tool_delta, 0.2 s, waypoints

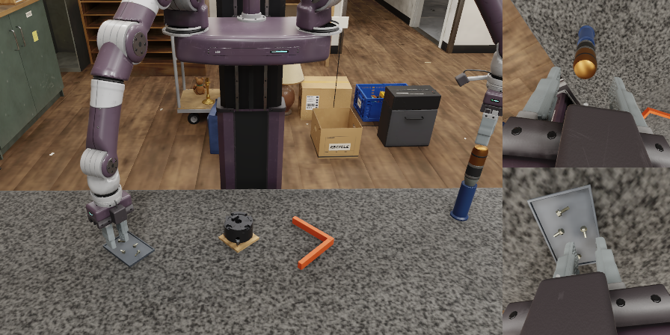R -337 706 802, 0 100 1, -67 1 -75, 26. L 589 487 945, 0 100 1, -57 0 -82, 64. Base. Camera 748, 0 53 85, 100 0 0

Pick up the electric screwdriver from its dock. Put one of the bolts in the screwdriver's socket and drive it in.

R500500501499501500483 L500500501500500500492 B500500500
